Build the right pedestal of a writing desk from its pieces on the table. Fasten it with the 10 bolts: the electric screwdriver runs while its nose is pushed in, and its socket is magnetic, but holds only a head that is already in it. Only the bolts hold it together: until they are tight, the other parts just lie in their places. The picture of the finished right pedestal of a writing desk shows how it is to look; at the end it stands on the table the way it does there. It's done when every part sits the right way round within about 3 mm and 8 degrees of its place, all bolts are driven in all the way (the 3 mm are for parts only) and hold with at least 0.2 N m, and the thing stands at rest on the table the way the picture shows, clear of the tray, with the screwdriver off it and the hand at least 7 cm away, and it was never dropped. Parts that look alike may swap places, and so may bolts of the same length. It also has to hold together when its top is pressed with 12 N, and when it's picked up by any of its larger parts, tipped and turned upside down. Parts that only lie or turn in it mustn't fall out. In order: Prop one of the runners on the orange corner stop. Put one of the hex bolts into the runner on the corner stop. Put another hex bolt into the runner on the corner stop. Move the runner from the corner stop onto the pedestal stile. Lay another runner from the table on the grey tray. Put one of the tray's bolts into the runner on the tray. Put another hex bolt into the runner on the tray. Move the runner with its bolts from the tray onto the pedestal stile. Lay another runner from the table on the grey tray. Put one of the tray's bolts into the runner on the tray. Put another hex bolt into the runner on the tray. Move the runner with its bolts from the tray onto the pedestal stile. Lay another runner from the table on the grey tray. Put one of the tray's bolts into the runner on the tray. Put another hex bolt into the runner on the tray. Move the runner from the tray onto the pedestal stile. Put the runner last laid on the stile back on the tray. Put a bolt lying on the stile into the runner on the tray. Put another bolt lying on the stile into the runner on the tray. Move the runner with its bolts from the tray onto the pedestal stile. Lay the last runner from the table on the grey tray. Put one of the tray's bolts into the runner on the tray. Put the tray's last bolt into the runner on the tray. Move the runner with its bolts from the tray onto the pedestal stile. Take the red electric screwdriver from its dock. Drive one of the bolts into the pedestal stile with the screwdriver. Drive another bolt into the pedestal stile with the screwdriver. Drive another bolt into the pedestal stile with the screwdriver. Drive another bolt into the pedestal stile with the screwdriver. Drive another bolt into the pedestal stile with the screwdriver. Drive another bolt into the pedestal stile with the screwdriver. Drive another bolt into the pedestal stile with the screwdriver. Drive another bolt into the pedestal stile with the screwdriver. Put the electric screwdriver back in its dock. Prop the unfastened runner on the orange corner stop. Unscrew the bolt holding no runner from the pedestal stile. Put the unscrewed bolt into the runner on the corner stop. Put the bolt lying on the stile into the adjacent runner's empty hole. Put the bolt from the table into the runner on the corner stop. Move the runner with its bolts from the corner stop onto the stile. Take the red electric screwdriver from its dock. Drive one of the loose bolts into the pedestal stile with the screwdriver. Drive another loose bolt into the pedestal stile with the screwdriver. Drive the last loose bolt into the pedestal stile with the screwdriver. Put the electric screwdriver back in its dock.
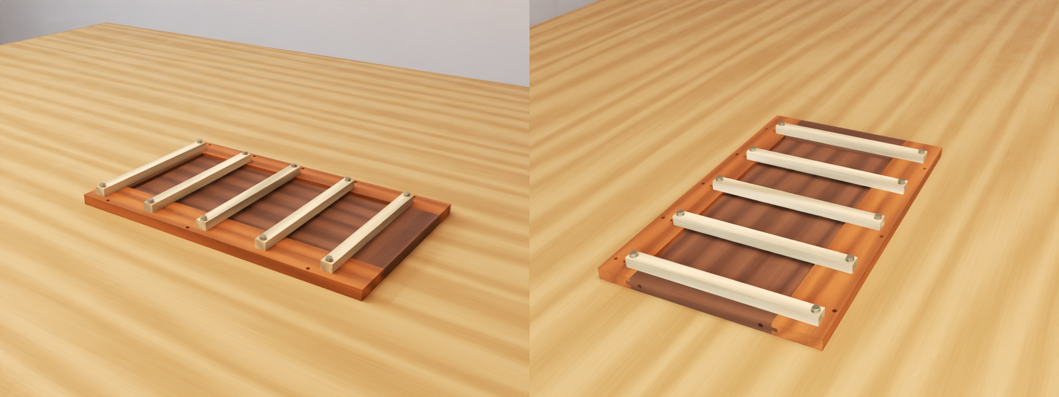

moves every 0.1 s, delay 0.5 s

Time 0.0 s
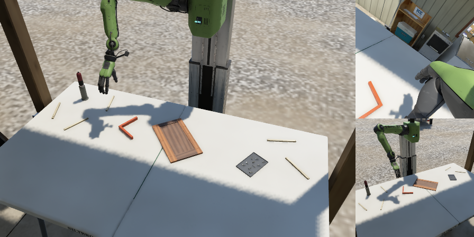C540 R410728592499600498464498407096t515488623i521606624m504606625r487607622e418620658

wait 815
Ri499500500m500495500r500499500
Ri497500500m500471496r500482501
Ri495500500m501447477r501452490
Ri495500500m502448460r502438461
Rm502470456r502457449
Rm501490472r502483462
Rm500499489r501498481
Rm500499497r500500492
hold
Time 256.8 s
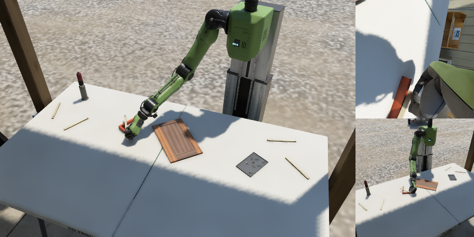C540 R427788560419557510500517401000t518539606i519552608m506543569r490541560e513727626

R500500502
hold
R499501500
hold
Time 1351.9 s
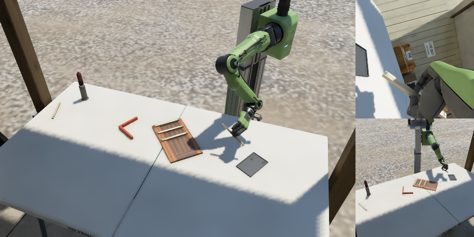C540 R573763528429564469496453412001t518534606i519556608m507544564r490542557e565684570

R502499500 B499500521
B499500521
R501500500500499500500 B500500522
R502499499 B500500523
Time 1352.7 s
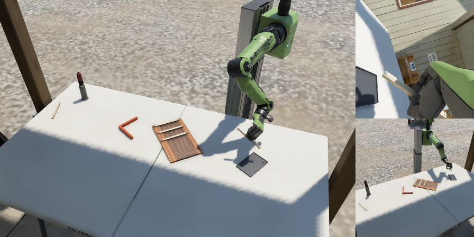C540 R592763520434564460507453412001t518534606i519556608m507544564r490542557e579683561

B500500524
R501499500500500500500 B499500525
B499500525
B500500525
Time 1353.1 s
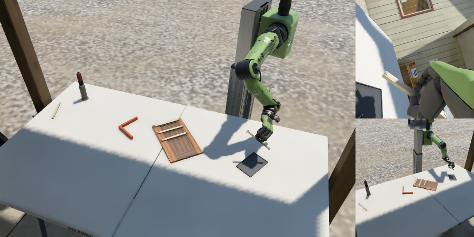C540 R604763517437564455515453413001t518534606i519556608m507544564r490542557e588683557

R501500500 B500500525
B500500525
B500500525
B500500525
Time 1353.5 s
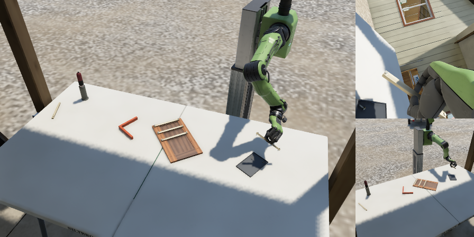C540 R616763514441564451521453414001t518534606i519556608m507544564r490542557e596683553

B500500525
B500500525
B499500525
Ri501496498 B499500524
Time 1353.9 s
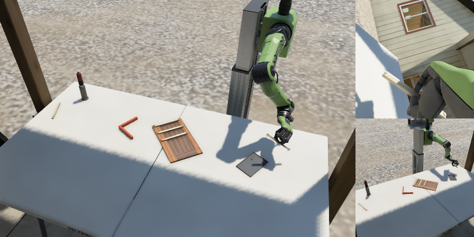C540 R629763513445564446528453416001t518534606i519556608m507544564r490542557e606683550

R499500501 B500500524
B500500524
B500500524
B500500523
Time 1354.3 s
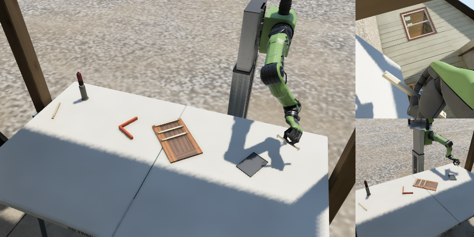C540 R641763512449564442534453418001t518534606i519556608m507544564r490542557e615683547

R499500500 B500500523
B500500522
R499500500 B500500522
R499500500 B500500521
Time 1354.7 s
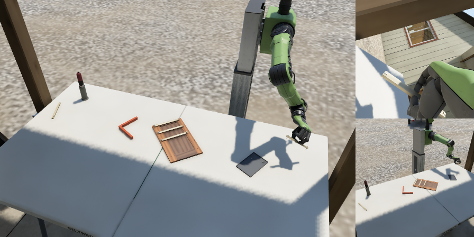C540 R651763513453564439539453421001t518534606i519556608m507544564r490542557e622683546

B500500521
R499500500 B500500521
R499500500500501500500 B499500520
R498500500 B499500519
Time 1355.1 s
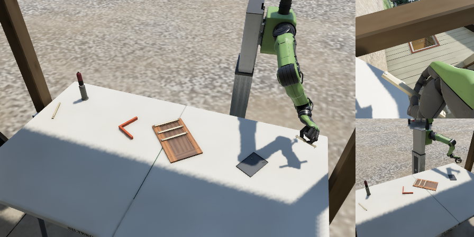C540 R664763514458564436545453424001t518534606i519556608m507544564r490542557e634683545

B500500518
R499500500 B500500518
R499500500 B500500517
B500500516
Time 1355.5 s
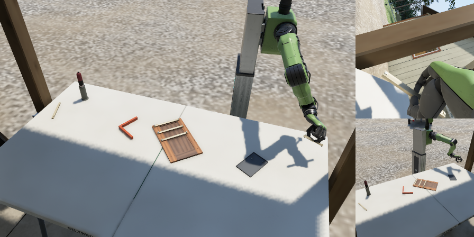C540 R674763515462564433550453427001t518534606i519556608m507544564r490542557e641683545

R498500500500501500500 B500500515
R498500500t500504498 B500500514
R498500500i500496498 B500500513
R498500500 B500500513
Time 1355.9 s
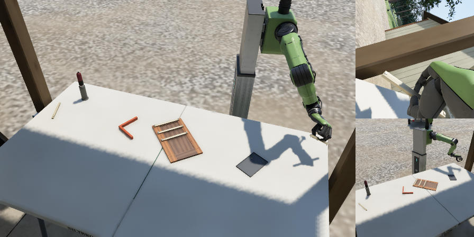C540 R682763517465564431553453429001t518534606i519556608m507544564r490542557e648683545

Rt500503499 B500500512
R499500500 B500500511
R498500500500501500500 B500500509
R497500499 B500500509
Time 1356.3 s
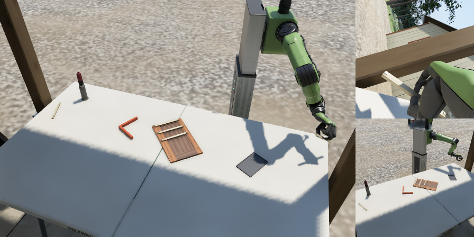C540 R688763519467564430556453431001t518535606i519556608m507544564r490542557e653684545

B500500508
R498501500 B500500507
R498501500 B500500506
R498500500500501500500 B500500505
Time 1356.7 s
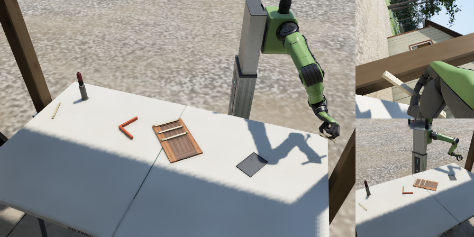C540 R692763521470563429558453433001t518535606i519556608m507544564r490542557e657684546

R498500500 B500500504
R497500499
B500500502
R498500500500501500500
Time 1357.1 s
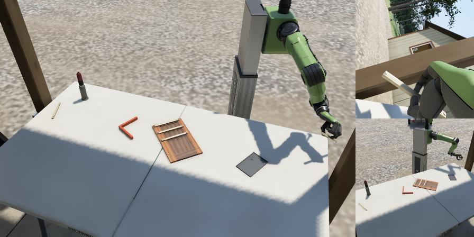C540 R695764522471563428559453434001t518535606i519556608m507544564r490542557e660684546

R498500500
R498500499 B499500499
R498500499 B498500498
R498500500 B498500498
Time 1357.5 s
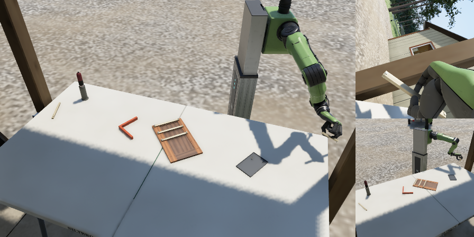C540 R696764522471563428559453434001t518535606i519556608m507544564r490542557e661684546

B498500498
R500500500500500500500 B497500498
B496500498
R499500500 B495500498
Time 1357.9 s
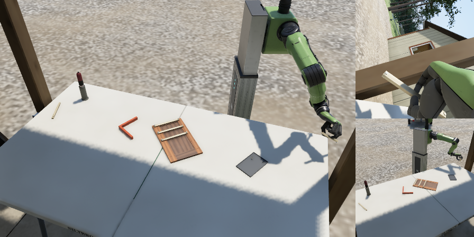C540 R695764522470563428558453434001t518535606i519556608m507544564r490542557e660685546

B495500497
R499499500 B495500497
R499500500 B494500496
R499500500 B493500496
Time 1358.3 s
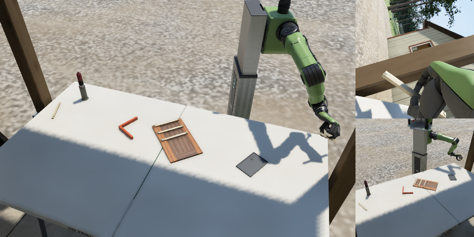C540 R693764521470563428558453434001t518535606i519556608m507544564r490542557e658685546

B493500496
R499499500500501500500 B493500496
R499499500 B492500495
R499500500 B491500495
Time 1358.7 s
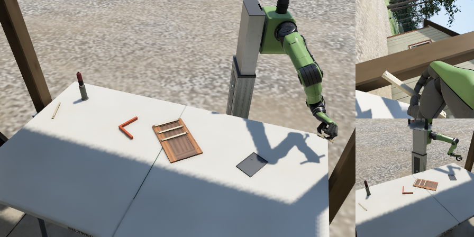C540 R689764521469563429557452433001t518535606i519556608m507544564r490542557e654685546

B491500495
B491500494
R499500500 B490500494
B489500494
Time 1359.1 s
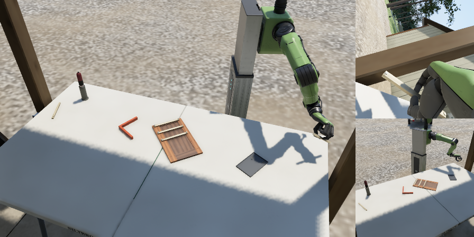C540 R683764520467563429556453432001t518535606i519556608m507544564r490542557e648685546

B489500493
B489500493
R499500500 B488500493
B487500493
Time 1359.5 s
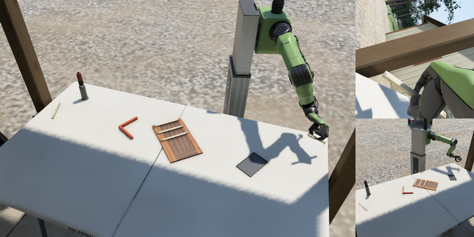C540 R676764520466563430555452431001t518535606i519556608m507544564r490542557e642685546

B487500492
B487500492
B487500492
B486500492
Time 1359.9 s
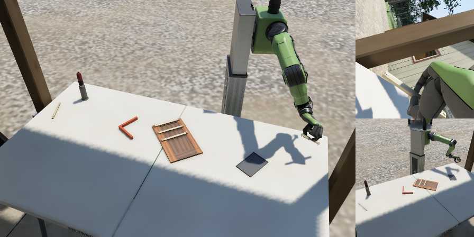C540 R668765519465563431553452430001t518535606i519556608m507544564r490542557e635685546

R499500500 B486500491
R498500500500501500500 B485500491
B485500491
B485500491
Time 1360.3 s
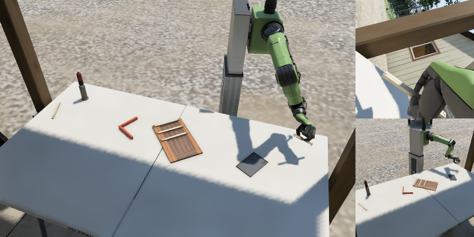C540 R658765519463563431552452429001t518535606i519556608m507544564r490542557e626685547

B485500490
B484500490
R499499500 B484500490
B484500490
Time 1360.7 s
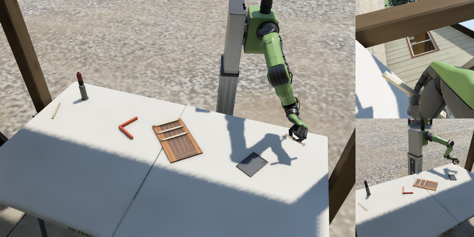C540 R647765518461563433549452427001t518535606i519556608m507544564r490542557e615685548

B483500490
B483500490
B483500490
B483500490
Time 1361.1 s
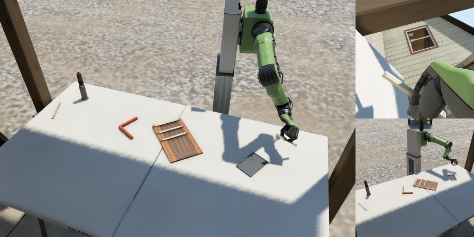C540 R636765518459563434547452426001t518535606i519556608m507544564r490542557e605685549

R500500500 B483500489
R499500500 B483500489
B482501489
B482500489
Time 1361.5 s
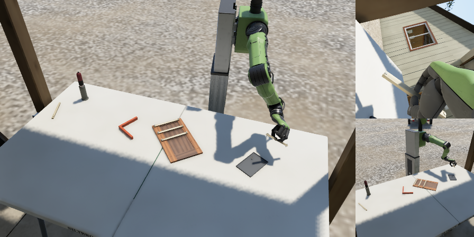C540 R624765519457562435545452424001t518535606i519556608m507544564r490542557e594685550

B483500491
R501499501 B483500490
B482501489
R499500500 B482501489
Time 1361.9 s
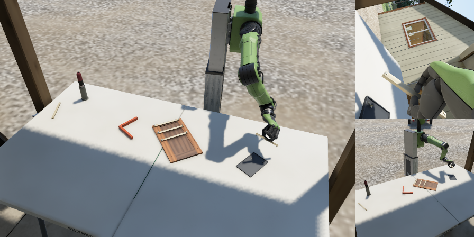C540 R611765520455562437542452423001t518535606i519556608m507544564r490542557e582685552

R498500500 B482500490
R501499500 B482500491
B483500490
R500500500 B483501489
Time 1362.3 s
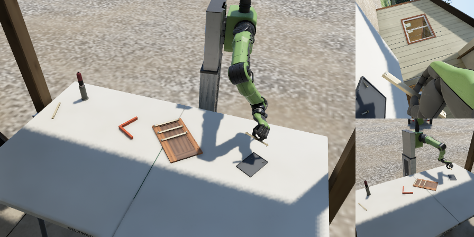C540 R599765521452562438540452422001t518535606i519556608m507544564r490542557e570685554

R498500500 B483501489
B482501490
R501499501 B483500491
R502499501 B483500491
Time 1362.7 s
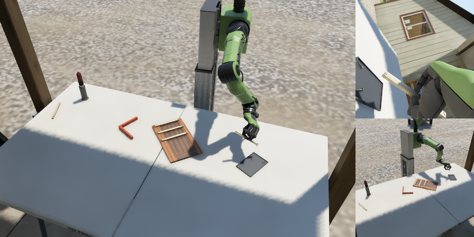C540 R586765523451562440537452420001t518535606i519556608m507544564r490542557e559685557

B483500490
B483501489
R499500500 B484500490
B484500491
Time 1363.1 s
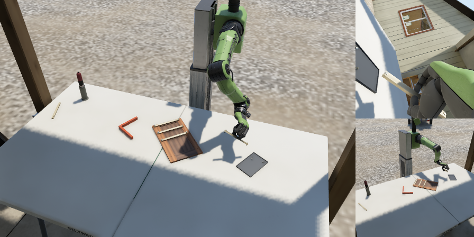C540 R572765525448562441534452419001t518535606i519556608m507544564r490542557e547685560

R502499500 B484500491
R501499500 B484500490
B484500490
R499500500 B485500490
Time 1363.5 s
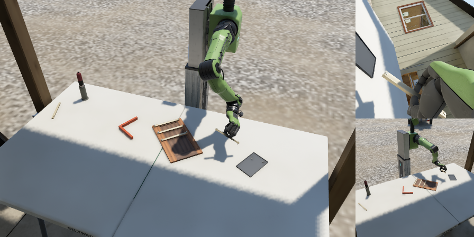C540 R561765527447563443532452418001t518535606i519556608m507544564r490542557e537685563

B485500491
B485500491
R501499500 B486500491
B486500492
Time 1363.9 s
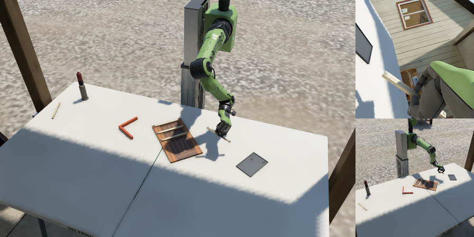C540 R550765530445563444530452417001t518535606i519556608m507544564r490542557e526685566

B487500492
R501500501 B487500492
B487500492
B487500492
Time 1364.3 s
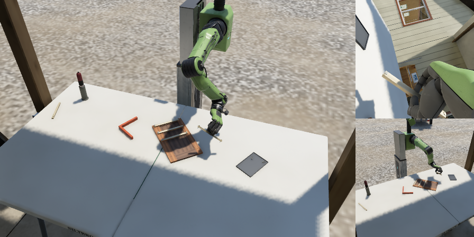C540 R540765533444563446527452416001t518535606i519556608m507544564r490542557e517685569

B488500492
R501499500 B489500493
R502499499500499500500 B489500494
B489500494
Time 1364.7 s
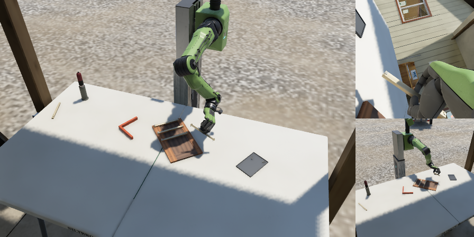C540 R531765535442563447525453416001t518535606i519556608m507544564r490542557e509685573

B490500494
B491500494
B491500494
R501500500 B491500494
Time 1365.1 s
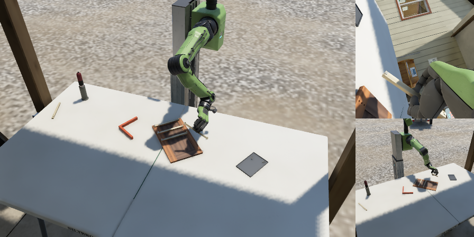C540 R523764538441563449523452415001t518535606i519556608m507544564r490542557e502685575

B492500495
R501499501 B493500496
B493500496
B493500496
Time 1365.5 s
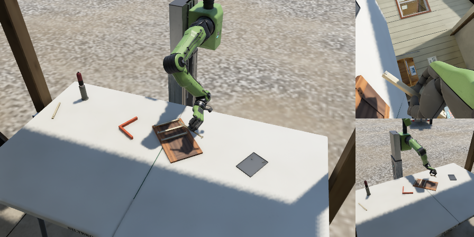C540 R516764540441563449523452415001t518535606i519556608m507544564r490542557e496685578

R501500500 B494500496
B495500496
B495500497
R502499500 B496500498
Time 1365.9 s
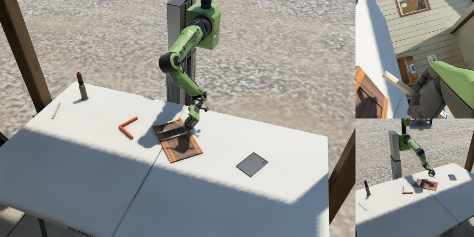C540 R511764542440563450521452415001t518535606i519556608m507544564r490542557e492685580

R502499500500499500500 B496500498
hold
B498500498
B498500499
